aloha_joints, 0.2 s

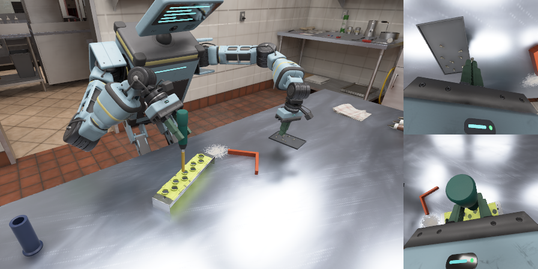R joints 85 37 -31 116 51 -94 26, 591 -202 235, 64 26 -72, 38 -92 0, 29. L joints 129 42 -116 72 109 -79 -167, 585 336 59, -14 -5 -99, -20 -98 8, 2. Torso joints 354. Base. Camera 1145 -542 601, -70 52 -49, 60 80 0
[2.249, 0.734, -2.018, 1.260, 1.900, -1.372, -2.908, 0.01, 1.481, 0.646, -0.534, 2.031, 0.885, -1.639, 0.449, 0.26, 0.354, 0.000, 0.000, 0.000]

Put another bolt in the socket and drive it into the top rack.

[2.233, 0.760, -1.950, 1.405, 1.884, -1.263, -2.887, 0.00, 1.481, 0.617, -0.575, 2.096, 0.749, -1.717, 0.628, 0.00, 0.356, 0.000, 0.000, 0.000]
